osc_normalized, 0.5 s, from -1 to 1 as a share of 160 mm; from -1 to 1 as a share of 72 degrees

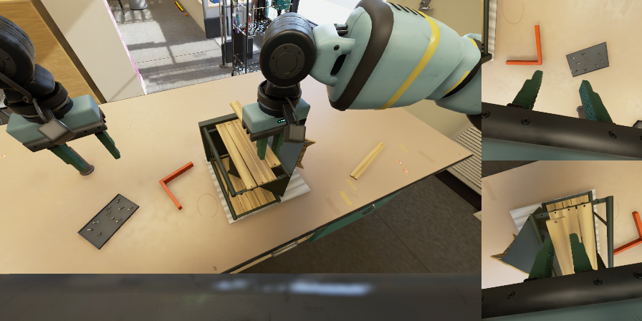R 449 -62 257, 0 0 -100, -38 93 0, 25. L 419 298 269, 0 0 -100, -49 87 0, 56. Base. Head 0 52. Camera 177 0 571, 62 0 -79, 0 -100 0

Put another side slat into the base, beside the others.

[0.083, -0.163, -0.300, -0.008, 0.014, 0.001, 0.73, 0.000, 0.000, 0.000, 0.000, 0.000, 0.000, -0.01, 0.000, 0.000, 0.000, 0.000, 0.000]
